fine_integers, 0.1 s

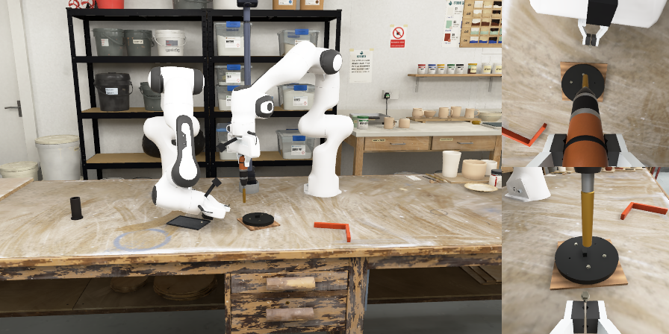R 474 -116 78, -29 91 -30, 95 30 0, 2. L 453 -46 255, 0 1 -100, -91 -41 -1, 32. Camera 2013 -114 618, -97 6 -24, 6 100 0
47368,-11637,7835,-11653,-15887,-8539,188,45281,-4574,25521,-26321,17001,27,3173

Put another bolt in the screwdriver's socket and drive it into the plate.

46635,-9174,7251,-11369,-15445,-8839,49,45313,-5151,25468,-26350,17038,-24,0
